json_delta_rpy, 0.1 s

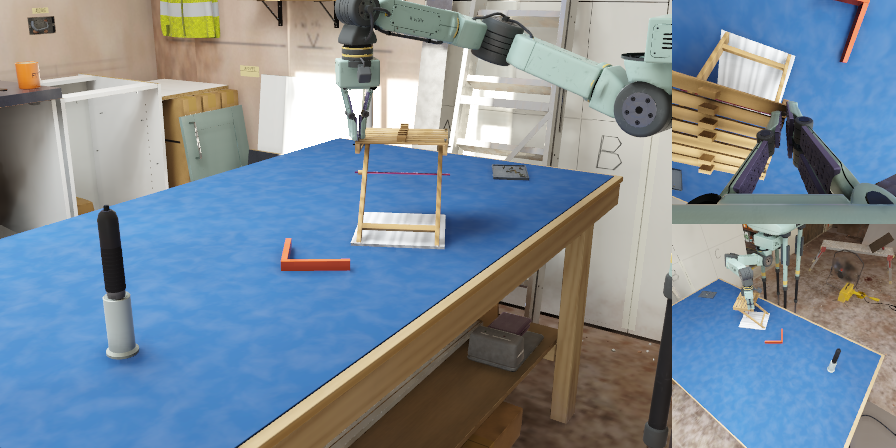R 733 289 226, 2 -2 -100, 71 70 0, 5. Base. Camera -122 1554 529, 56 -77 -32, -81 -58 -1

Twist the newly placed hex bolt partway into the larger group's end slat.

{"arm": {"position": {"x": -1.4, "y": -1.0, "z": 0.0}, "rotation": {"roll": 0.0, "pitch": -0.1, "yaw": -9.5}, "grip": 0.00}}
